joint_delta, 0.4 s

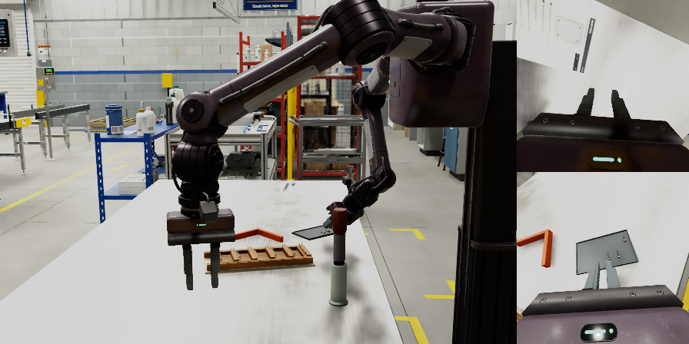R joints 30 63 -124 95 56 -64 -60, 267 -456 807, 51 -57 -64, -81 -57 -15, 11. L joints 98 54 -133 66 -58 19 -150, 520 482 976, 0 0 -100, 97 26 0, 31. Torso joints 878. Base. Camera 342 1362 1336, 9 -98 -19, -100 -9 -1

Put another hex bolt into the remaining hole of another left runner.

R459466484432566480401500 L499499500498500501500500 B500500500
